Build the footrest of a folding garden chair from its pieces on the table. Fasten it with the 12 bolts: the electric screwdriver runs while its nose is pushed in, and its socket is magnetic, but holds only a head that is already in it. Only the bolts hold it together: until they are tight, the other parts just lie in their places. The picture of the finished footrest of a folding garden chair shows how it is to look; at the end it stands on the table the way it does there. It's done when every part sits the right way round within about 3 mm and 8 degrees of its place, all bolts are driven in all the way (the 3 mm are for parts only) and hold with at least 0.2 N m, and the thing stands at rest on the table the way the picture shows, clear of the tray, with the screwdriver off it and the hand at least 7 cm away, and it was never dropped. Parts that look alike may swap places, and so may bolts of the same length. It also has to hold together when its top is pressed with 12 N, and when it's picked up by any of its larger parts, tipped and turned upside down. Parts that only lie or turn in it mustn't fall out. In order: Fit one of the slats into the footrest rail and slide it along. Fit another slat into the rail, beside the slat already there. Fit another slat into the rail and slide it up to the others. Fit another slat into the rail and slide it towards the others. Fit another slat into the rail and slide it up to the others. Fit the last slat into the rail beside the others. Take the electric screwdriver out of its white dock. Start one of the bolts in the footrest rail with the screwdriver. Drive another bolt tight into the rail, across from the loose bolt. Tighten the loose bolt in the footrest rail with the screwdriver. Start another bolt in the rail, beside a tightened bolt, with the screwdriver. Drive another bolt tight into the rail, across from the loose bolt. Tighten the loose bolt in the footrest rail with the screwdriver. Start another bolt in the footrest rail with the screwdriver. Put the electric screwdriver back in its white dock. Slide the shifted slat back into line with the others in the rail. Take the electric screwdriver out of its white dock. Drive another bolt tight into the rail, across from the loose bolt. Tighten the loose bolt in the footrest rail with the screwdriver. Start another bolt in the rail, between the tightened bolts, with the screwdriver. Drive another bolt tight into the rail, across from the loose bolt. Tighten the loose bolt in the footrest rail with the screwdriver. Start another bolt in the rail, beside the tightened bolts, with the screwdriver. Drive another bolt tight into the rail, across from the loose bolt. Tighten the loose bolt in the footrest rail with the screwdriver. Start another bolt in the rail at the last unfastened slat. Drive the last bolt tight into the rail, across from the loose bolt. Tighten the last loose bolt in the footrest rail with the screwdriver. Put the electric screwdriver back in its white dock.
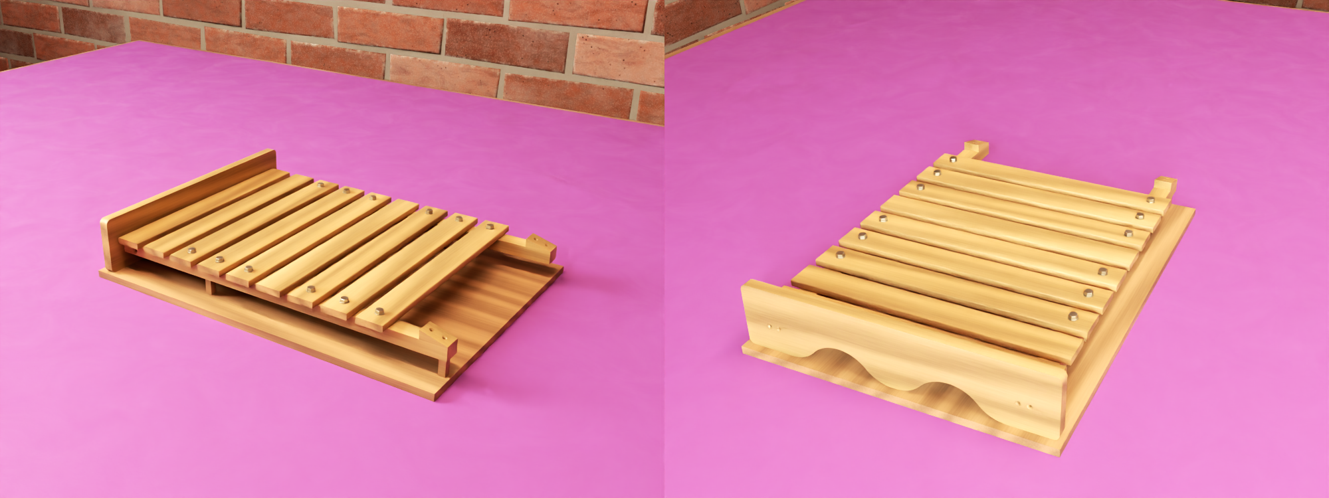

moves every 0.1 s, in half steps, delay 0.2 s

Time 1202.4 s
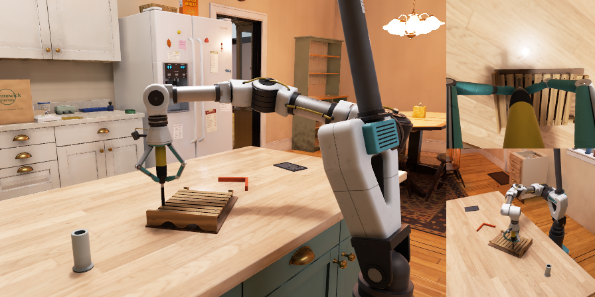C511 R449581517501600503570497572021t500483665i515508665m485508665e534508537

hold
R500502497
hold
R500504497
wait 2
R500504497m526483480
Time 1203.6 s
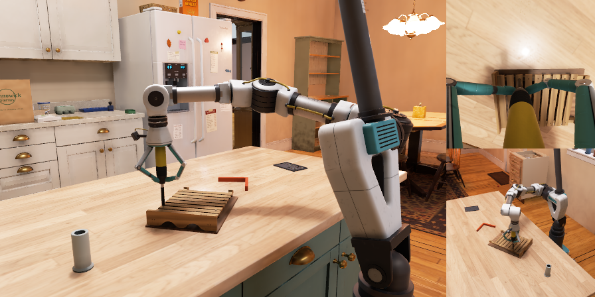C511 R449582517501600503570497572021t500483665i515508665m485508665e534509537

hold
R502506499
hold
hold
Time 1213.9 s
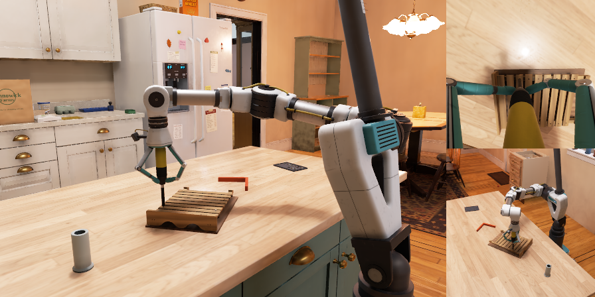C511 R449582517501600503570497572020t500483665i515508665m486508665e534514539

R499504498
R500504497
hold
R500506497
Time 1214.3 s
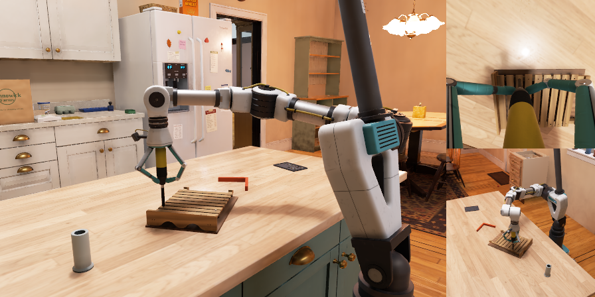C511 R449582517501600503570497572020t500483665i515508665m486508665e534514538

hold
hold
hold
hold
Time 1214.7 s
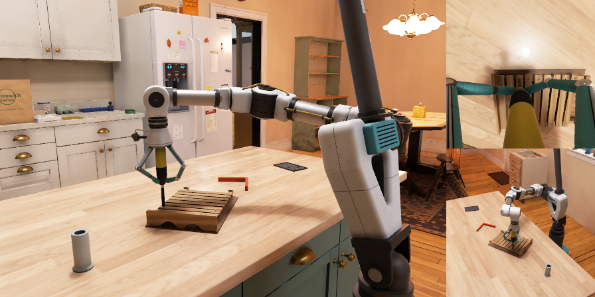C511 R449582517501600503570497572020t500483665i515508665m486508665e533514538

hold
Re498518501
hold
hold
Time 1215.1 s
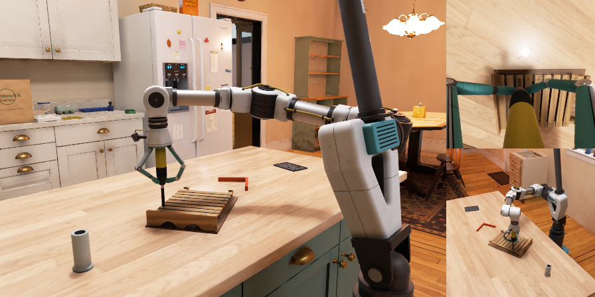C511 R449582517501600503570497572020t500483665i515508665m486508665e533515538

hold
hold
R500506497
R500506497500502500500
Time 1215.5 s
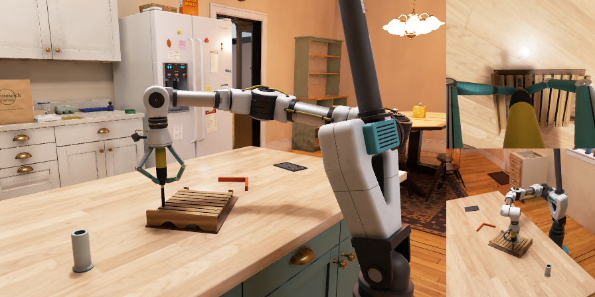C511 R449583517501600503570497572020t500483665i515508665m486508665e533516539

hold
hold
hold
hold
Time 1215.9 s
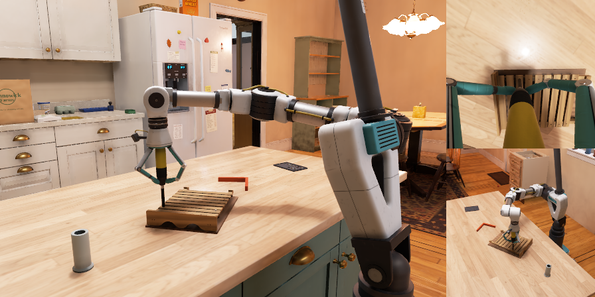C511 R449583517501600503570497571020t500483665i515508665m486508665e533516539

R500504497500502500500
hold
hold
hold
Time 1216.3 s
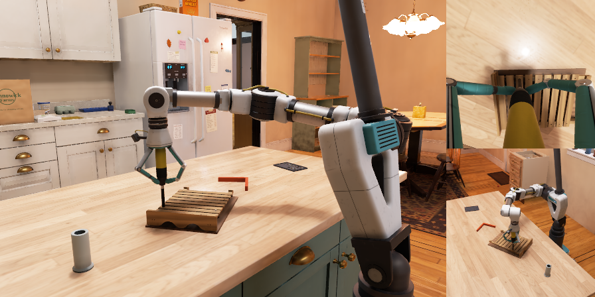C511 R449583517501600503570497571020t500483665i515508665m486508665e533516539

R500506497
R500506497500502500500
hold
R500504497
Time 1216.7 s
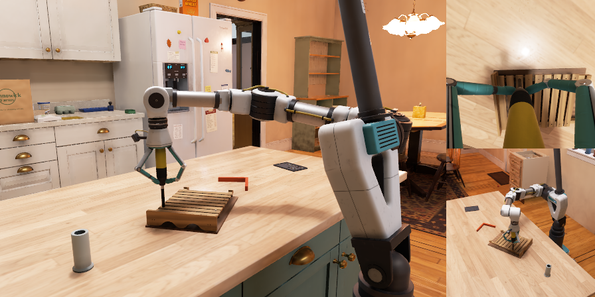C511 R449583517501600503571497571020t500483665i515508665m486508665e533516539

hold
R500504497500502500500
Ri477491485
R499498498500500500500i475493485m522479480
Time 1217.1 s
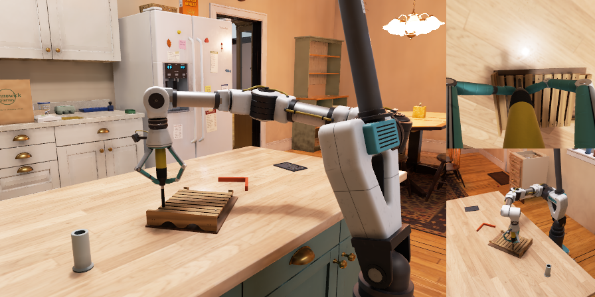C511 R449583516501600503571497570021t500483665i517506665m488510665e533516539

hold
hold
Rm523480479
hold
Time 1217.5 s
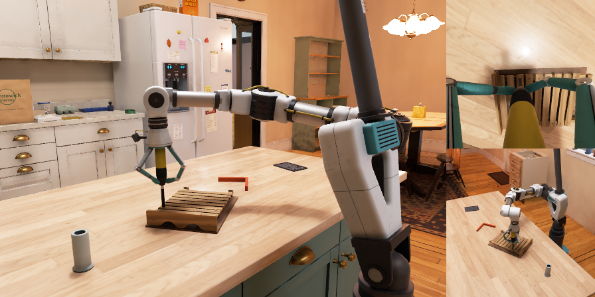C511 R449583516501600502571497570021t500484665i517506665m488509665e533516538

Ri475492485m523479479
R499498498
hold
R500496497m523480479
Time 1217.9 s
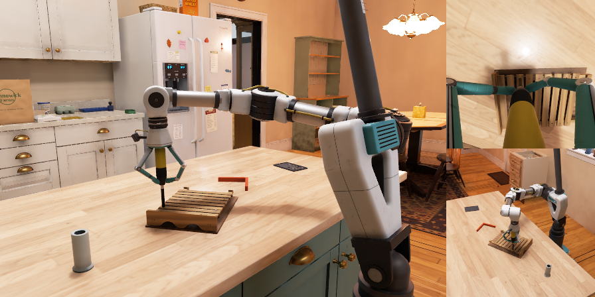C511 R449583516501600502571497570021t500483665i517506665m487509665e533516538

Ri475492484
Rm523479479
hold
Ri475492484
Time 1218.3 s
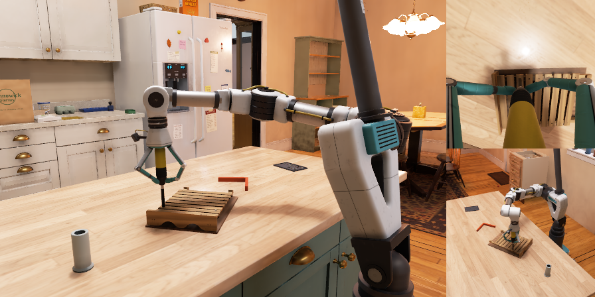C511 R449582516502600502571497570021t500483665i517507665m487509665e533516538

Rm523480479
hold
hold
hold
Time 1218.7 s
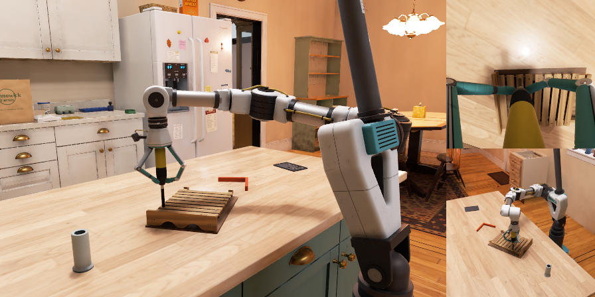C511 R449582516501600502571497570021t500483665i516507665m486508665e533516539

hold
Rt500520487i475492484
hold
hold
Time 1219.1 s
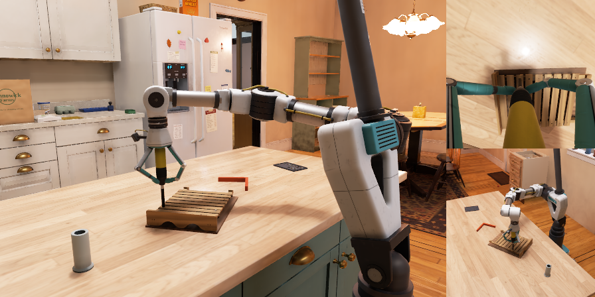C511 R449582516501600502571497570021t500483665i516507665m486508665e533516539

hold
hold
hold
hold
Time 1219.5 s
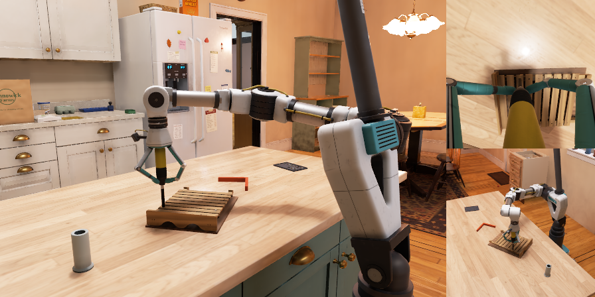C511 R449582516501600502571497570021t500483665i516508665m486508665e533516539

hold
hold
hold
hold
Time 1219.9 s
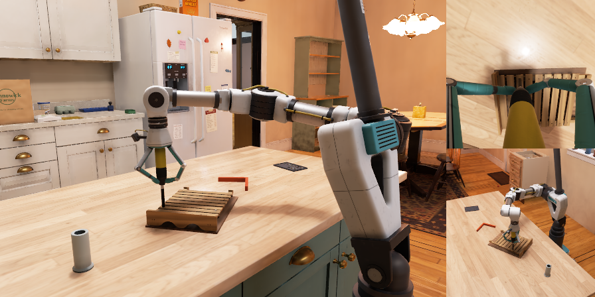C511 R449582516501600502571497570021t500483665i516508665m486508665e533516539

hold
hold
Rt500520488
hold
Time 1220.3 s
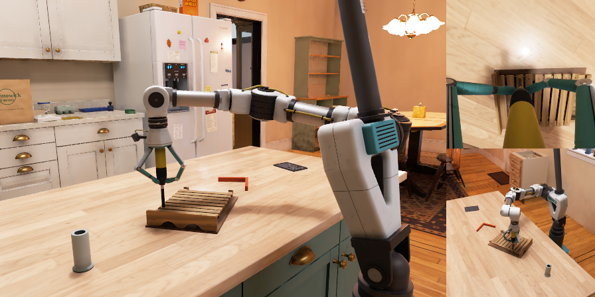C511 R449582516501600502571497570021t500483665i516508665m486508665e533516539

hold
hold
hold
hold
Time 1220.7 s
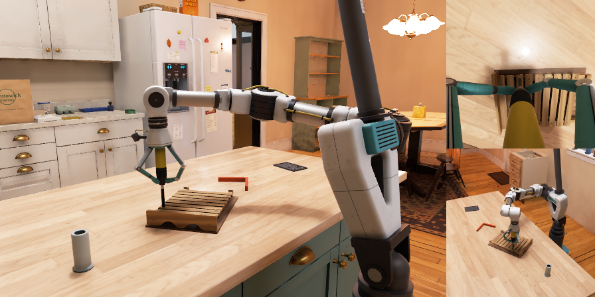C511 R449582516501600503571497570021t500483665i516508665m486508665e533516539

hold
hold
Ri475492484
hold
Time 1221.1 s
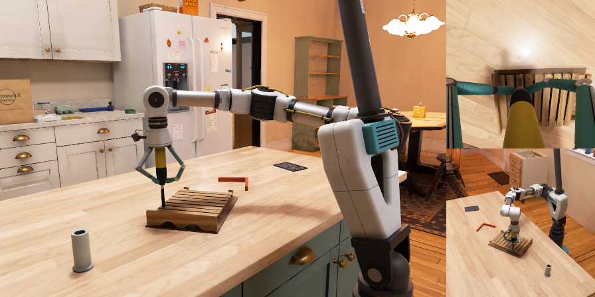C511 R449582516501600503571497570021t500483665i516508665m486508665e533516539

hold
hold
hold
Ri475492483
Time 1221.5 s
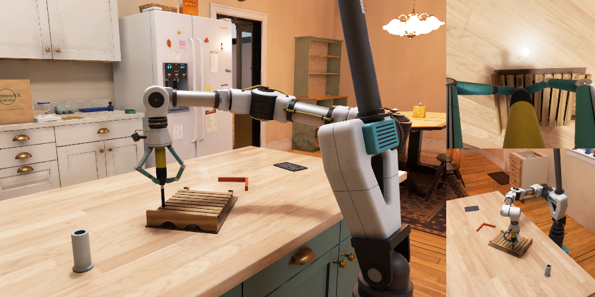C511 R449582516501600503571497570021t500483665i516508665m486507665e533516539

hold
hold
R500498497
R500502497
